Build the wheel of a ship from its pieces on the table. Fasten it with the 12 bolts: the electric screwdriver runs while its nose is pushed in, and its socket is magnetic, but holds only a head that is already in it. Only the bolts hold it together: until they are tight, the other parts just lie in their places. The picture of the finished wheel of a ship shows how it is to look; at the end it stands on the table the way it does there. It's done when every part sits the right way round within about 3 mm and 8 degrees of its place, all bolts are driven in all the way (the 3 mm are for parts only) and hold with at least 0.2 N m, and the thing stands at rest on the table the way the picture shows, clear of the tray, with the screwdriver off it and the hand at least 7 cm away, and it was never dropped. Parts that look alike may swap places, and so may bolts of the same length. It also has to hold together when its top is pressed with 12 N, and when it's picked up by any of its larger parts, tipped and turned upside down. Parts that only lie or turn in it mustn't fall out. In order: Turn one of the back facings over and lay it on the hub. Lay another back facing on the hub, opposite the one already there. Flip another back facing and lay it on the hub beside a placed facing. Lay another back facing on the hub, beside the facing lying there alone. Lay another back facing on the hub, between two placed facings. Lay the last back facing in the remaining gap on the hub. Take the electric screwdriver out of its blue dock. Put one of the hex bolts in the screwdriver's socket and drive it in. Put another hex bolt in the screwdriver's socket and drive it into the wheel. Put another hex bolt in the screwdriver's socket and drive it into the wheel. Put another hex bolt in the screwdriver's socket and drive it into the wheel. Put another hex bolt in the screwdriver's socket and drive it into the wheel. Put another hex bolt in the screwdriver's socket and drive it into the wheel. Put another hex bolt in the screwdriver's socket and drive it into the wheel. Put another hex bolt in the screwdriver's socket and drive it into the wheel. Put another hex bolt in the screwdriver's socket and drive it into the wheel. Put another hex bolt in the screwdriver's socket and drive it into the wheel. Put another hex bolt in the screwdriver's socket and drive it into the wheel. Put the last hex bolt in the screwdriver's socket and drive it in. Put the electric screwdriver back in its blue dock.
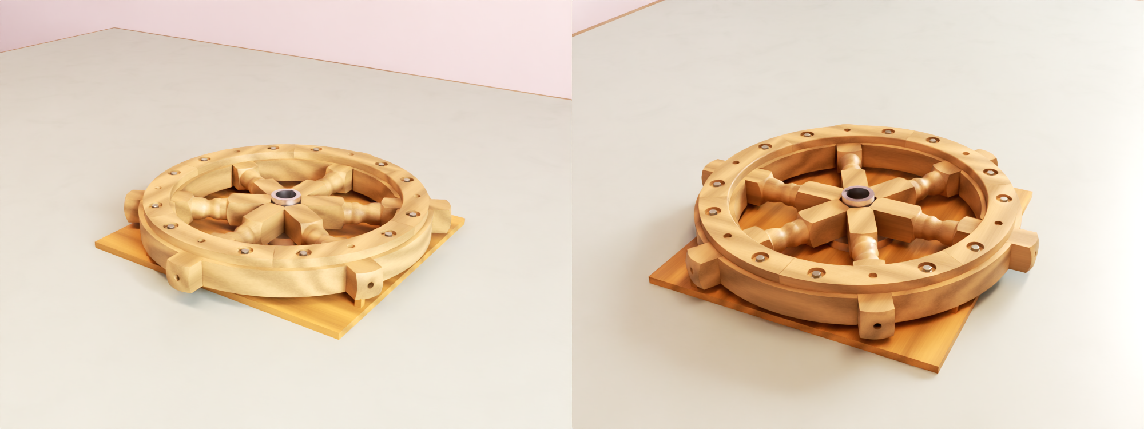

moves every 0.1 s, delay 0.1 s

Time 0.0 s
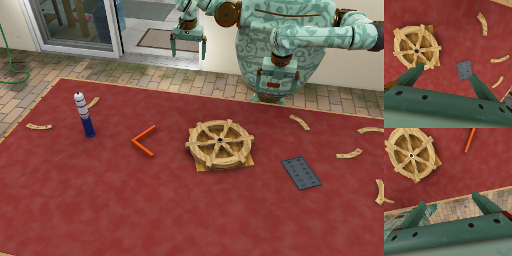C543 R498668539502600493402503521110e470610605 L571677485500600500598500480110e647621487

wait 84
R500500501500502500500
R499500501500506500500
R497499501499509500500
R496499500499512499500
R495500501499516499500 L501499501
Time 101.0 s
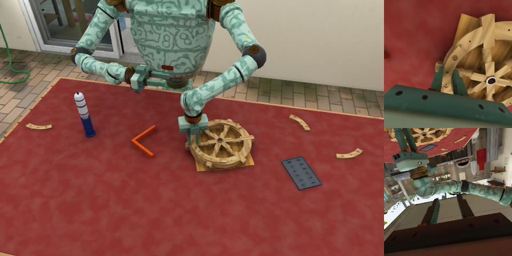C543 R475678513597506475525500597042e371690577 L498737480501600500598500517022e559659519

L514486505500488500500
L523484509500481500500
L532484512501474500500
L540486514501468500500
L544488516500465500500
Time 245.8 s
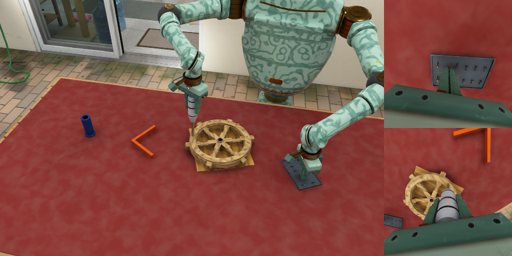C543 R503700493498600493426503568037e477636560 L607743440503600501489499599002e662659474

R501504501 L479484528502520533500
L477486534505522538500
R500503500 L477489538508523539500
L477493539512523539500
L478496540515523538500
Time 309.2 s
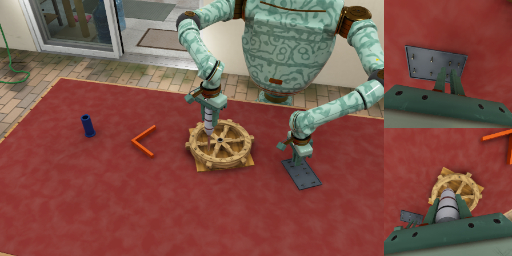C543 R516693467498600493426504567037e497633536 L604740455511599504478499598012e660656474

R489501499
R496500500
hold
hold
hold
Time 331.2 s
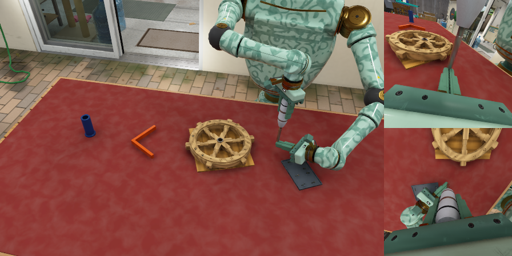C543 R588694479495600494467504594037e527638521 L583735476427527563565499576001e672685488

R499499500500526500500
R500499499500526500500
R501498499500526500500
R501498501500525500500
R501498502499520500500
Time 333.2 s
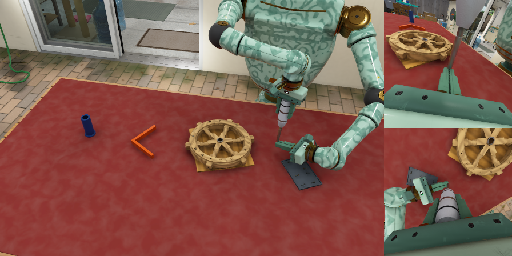C543 R588694480498600493424503565037e527636521 L583735476427527562565499576002e673685488

hold
R500498501500501500500
R500497501
hold
hold
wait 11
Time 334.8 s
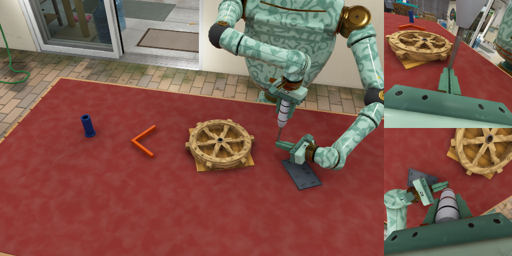C543 R588694480498600493426504567037e527636521 L583735476427527563565499576002e673685488

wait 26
R500498501
R500499501
hold
L500500500500500500514
L500499500500500500508
L500499501
hold
hold
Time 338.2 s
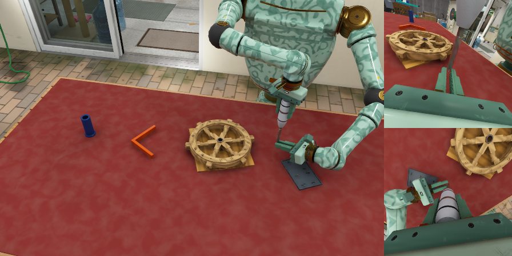C543 R588695480498600493426503567037e527636521 L583735476427527563565499576009e672685488

hold
hold
R500497500 L503500499
R499495500 L506500496
R495492499 L509500493498499499500
R489490497 L512501490497497496504
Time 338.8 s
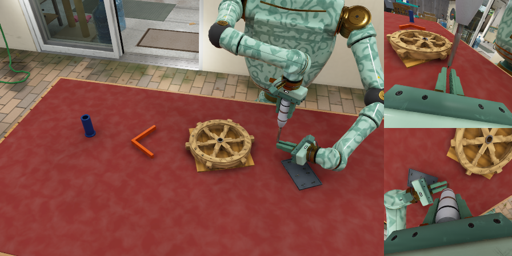C543 R587694480498600493426503567037e527636521 L585735475427527562565499576009e673685488

R480489493 L514503488493492491500
R472489490 L515504487490488485500
R463491487 L514506487487484479500
R457493485 L514506487486480474500
R454495484 L514505488487478471500
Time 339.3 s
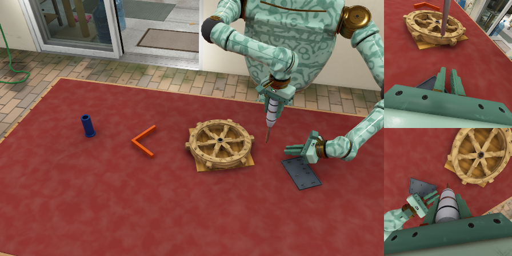C543 R573689475498600493426503567037e520632523 L593738468428556541548498588013e686678488

R453496484 L516504488489477469500
R453498484 L517504489491477468500e498472486
R454500484 L519504489494477467500
R455502483 L520504489497476466500
R456505483 L520502491499476466500
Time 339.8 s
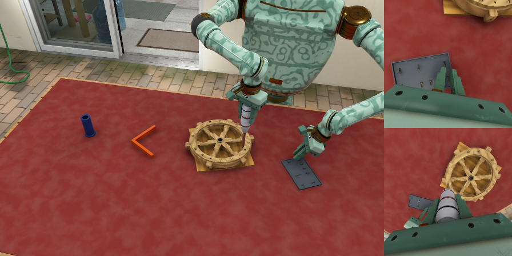C543 R548689466498600493426503567037e511631527 L604741461463593505508498600013e690663483

R461508486 L518501493501479469500
R467510489 L516500495503482473500
R476508492 L512499498503487480500
R485505495 L507499500503491487500
R494502499 L504499501502495493500
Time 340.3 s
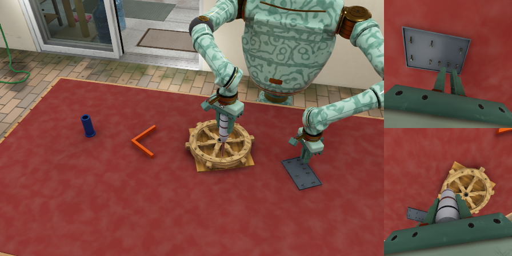C543 R530694459498600493426503567037e509634528 L614740459506600502476499597013e674657475

hold
R500498501
hold
hold
hold
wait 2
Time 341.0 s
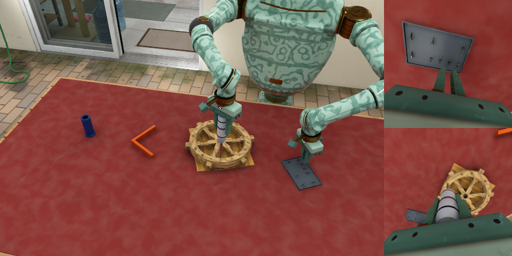C543 R529695459498600493426503567037e509635528 L614740459510599504473499596013e671657475

hold
hold
hold
hold
hold
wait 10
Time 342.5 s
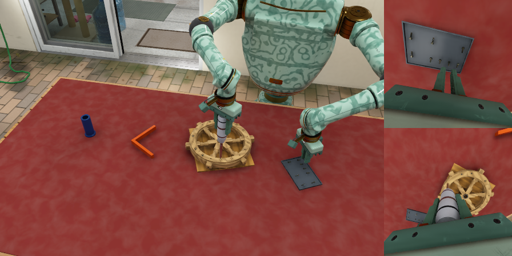C543 R529695459498600493426503567037e509635528 L614740459510599504473499596013e671657475

hold
hold
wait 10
L500500500
R501501500 L500502500
R501503500 L501504501
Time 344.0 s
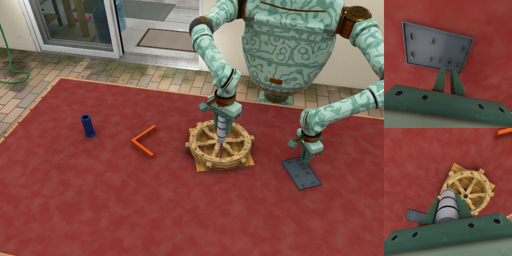C543 R529695459498600493426503567037e509635528 L614740459510599504473499596013e671657475

R501505501 L501506501
R501504501 L501507500
R500503501 L500508500
R500502501 L500507500
R502501501 L501505501
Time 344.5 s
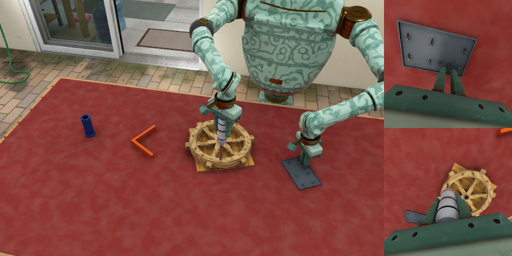C543 R530698459498600493426503567037e509636528 L614744459510599504473499596013e670659475

L500504501
R501500502 L500503501
R499499503
R498498501 L500501501
R498498499 L500501501500500500487
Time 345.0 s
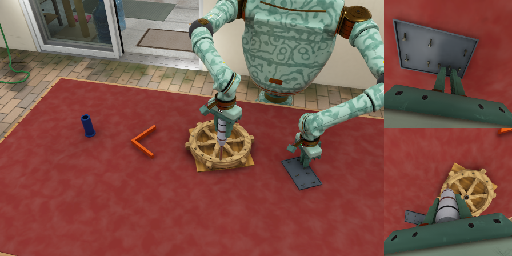C543 R530699460498600493426503567037e509637528 L614746459510599504473499596013e670660475

R501498497
R503499498
R504498501e499503501
R502498504
R499498503
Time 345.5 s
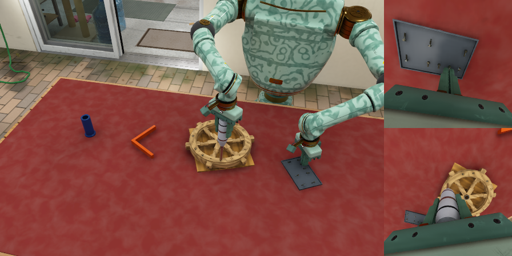C543 R530699459497600493426502567037e510637527 L614746459510599504473499596001e670660475

R496498501
R498498499
R500498497
R501498499
R502498501
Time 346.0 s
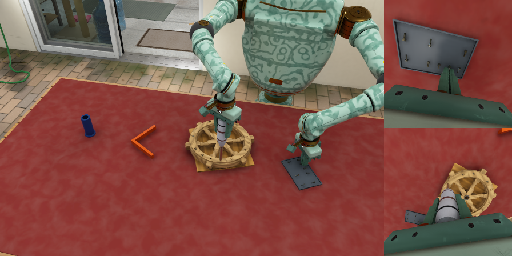C543 R530699459498600494426503567037e510638527 L614746459510599504473499596002e670660475

R501499501
hold
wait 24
R501499501 L500499501
R500500501 L500497501500501500500
R500501501 L498493501499502502500
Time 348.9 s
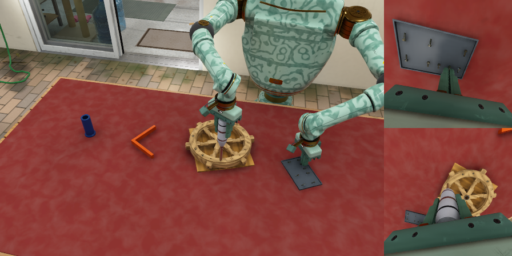C543 R530699459498600493426503567037e509638527 L614746459511599504473499596002e670660475

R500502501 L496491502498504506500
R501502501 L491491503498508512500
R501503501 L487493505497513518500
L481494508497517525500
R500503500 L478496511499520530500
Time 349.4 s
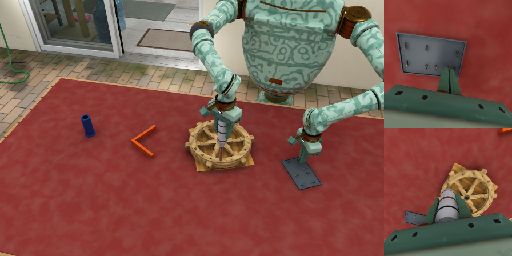C543 R530700459498600493426503567037e509639527 L610743460495600500485499599002e677660477

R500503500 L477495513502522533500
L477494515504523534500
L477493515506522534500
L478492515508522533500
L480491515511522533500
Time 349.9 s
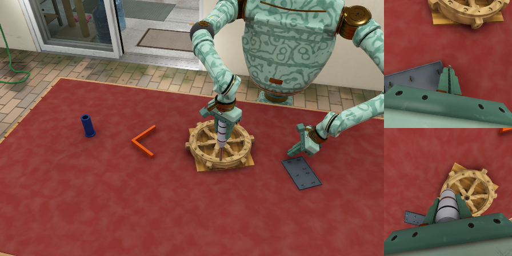C543 R530700459498600493426503567037e510639527 L596741467444581517526498597003e690668484

R500503501 L481490516514522532500
L483491515515520528500
R500503501 L486492513514517522500
R500503501 L490494509510512516500
R500504500 L494496506507507510500
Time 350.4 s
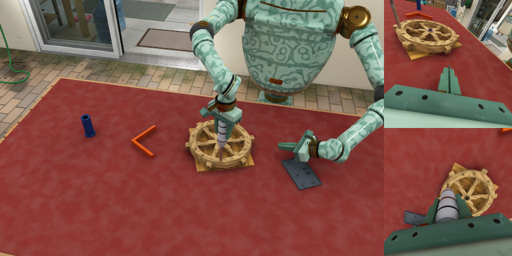C543 R530700459498600493426503567037e509639527 L585737475426538556560499580002e679682488

L497498503
L499499501501501501500
hold
R500504501
hold
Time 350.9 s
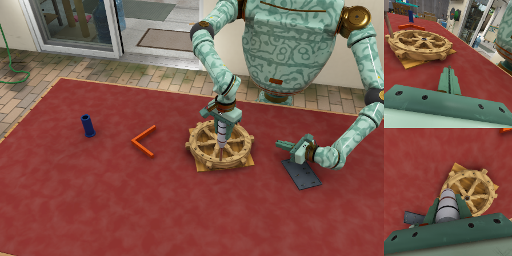C543 R530701459498600493426503567037e510639527 L583735477427527562565500576002e673685488

hold
hold
hold
R500504500
hold
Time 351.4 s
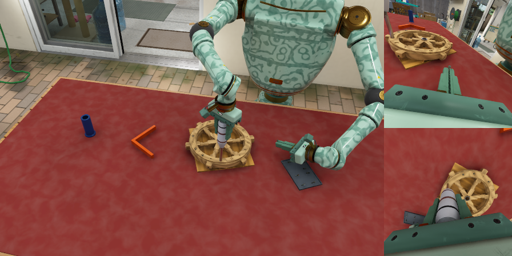C543 R530701459498600493426503567037e509639527 L583735476427528562565500576002e673685488

hold
hold
R500504500
hold
hold
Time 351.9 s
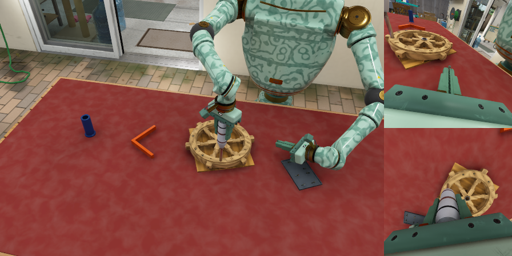C543 R530701459498600493426503567037e510640527 L583735476427528562565500576002e673685488

R500504501
hold
hold
hold
hold
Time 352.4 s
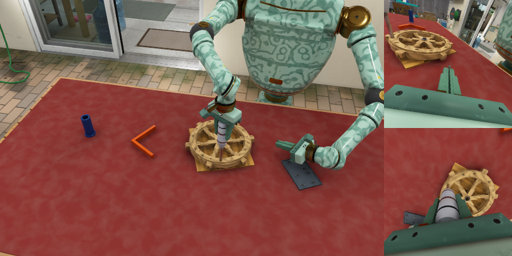C543 R530702459498600493426503567037e509640527 L583735476427528562565500576002e673685488

hold
hold
hold
hold
hold
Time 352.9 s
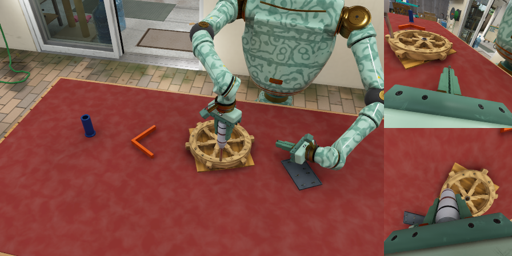C543 R530702459498600493426503567037e509640527 L583735476427528562565500576002e673685488

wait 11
R500503501
R500501501500498500500
R499498501500497500500
R499494501500497500500
R499493501
hold
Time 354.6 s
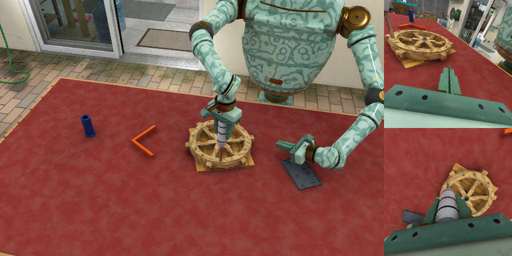C543 R530701459498600493423503564037e509639528 L583736476427527562565500576002e673685488

R500495501
hold
hold
hold
hold
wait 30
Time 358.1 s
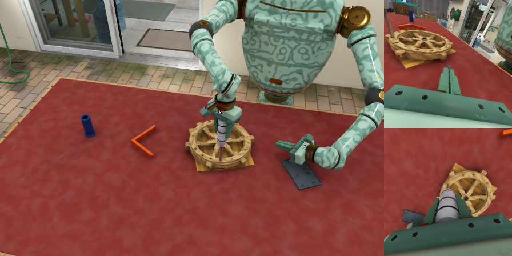C543 R530700459498600493424503564037e509638528 L583736476427528562565500576002e673685488

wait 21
R500497501
R501494501
R505491502
R512489505
R521488509
R532489514
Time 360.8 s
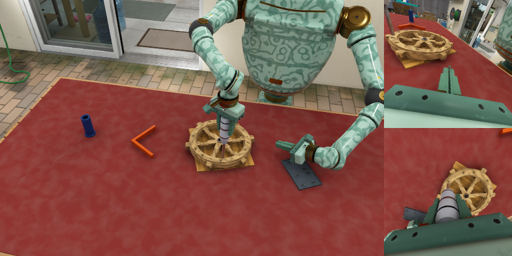C543 R533696460498600493424503564037e509637528 L583736476427527562565500576002e673685488

R542490518500501500500
R548492521
R550493522500501499500
R551494522500501499500
R551494522
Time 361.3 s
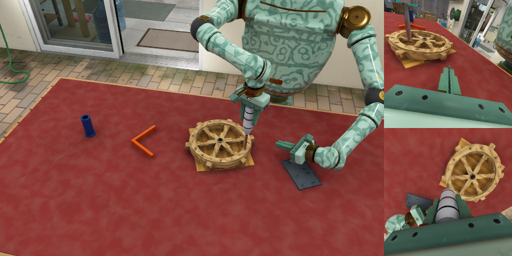C543 R556693470498600492425504566037e510634527 L583735476427527562565500576002e673685488

R550494523500501500500
R547494522e519503492
R540495519500501499500
R532496514500501499500
R523497510
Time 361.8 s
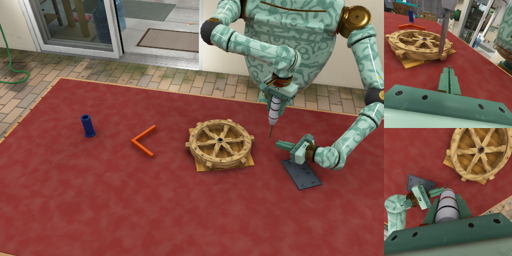C543 R580691480498600492426504567037e519634523 L583735476427527562565500576002e673685488

R514497506
R506498503
hold
hold
hold
hold
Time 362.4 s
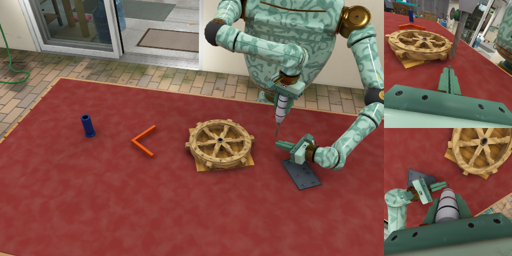C543 R585690482499600492426504567037e523634522 L583735476427527562565500576002e673685488

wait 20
R501499500
R502500499
R503502499
R504503498
R505503498
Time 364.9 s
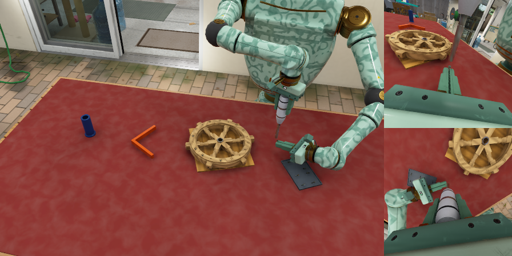C543 R586692481498600492426504567037e524635522 L583735476427528562565500576002e673685488

R504502498
R502502499
R501501500
R501501500 L500499501
R501501500
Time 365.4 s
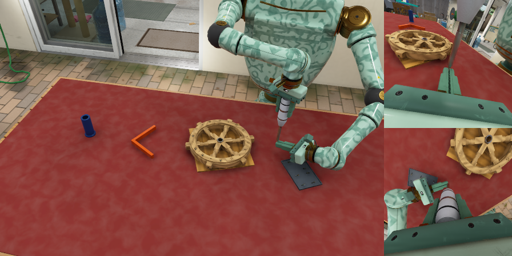C543 R587693480498600492426504567037e526636521 L583735476427528562565500576002e673685488

R500500500500506500500
R500500500500516500500
R500500500500523500500
R502500501500526500500
R502500501499526500500
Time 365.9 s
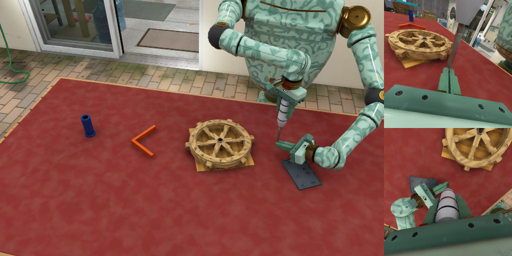C543 R588694479496600494449503586037e526637521 L584736476427528562565500576002e673685488

R500500502499526500500 L500498500501500501500
R499500502500526500500
R498500501500526500500
R500500500500526500500e501509500
R501500499500526500500
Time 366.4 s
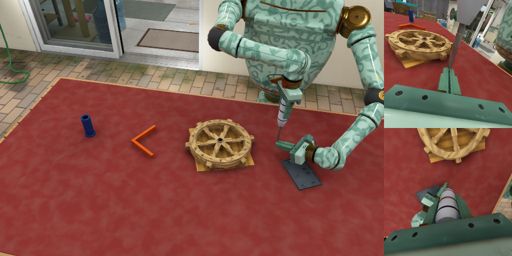C543 R588694478494600496495504600037e526640521 L583736476427527562565499576002e673685488

R502500500500526500500 L500498501
R502500502500525500500
R501500503
R499500502500492500500
R499500500500477500500
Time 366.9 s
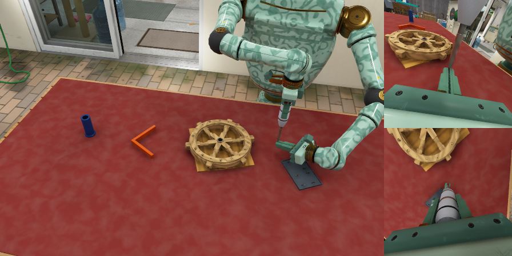C543 R588694478493600498525504597037e527642521 L583736476427527563565499576002e673685488

R500500500500473500500
R501500500500473500500
R501500501500473500500
R500500501499472500500
R500500501500472499500e497499500
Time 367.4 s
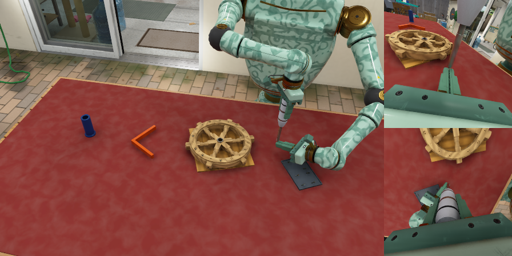C543 R588694479494600494471504595037e527638521 L584736476427527562565499576001e673685488

R499500501500472499500
R500500500500473500500
R500499500500473500500
R501500501500473500500
R500500501499481500500
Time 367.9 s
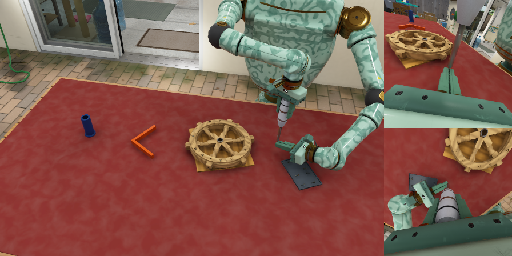C543 R588694480498600493431504573037e526636521 L583736476427527562565499576002e673685488

R500500501500495500500
R500500501500504500500
R501501501
hold
R500499500
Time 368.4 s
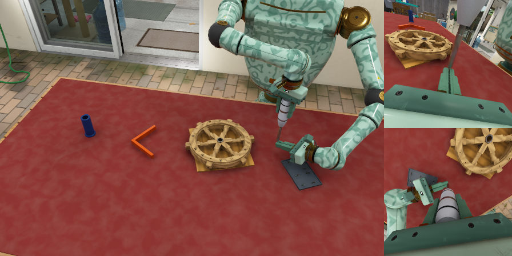C543 R588694480498600492426503567037e526636521 L583736476427527563565499576002e673685488

R500498500
hold
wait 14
R500498500
hold
R500497501
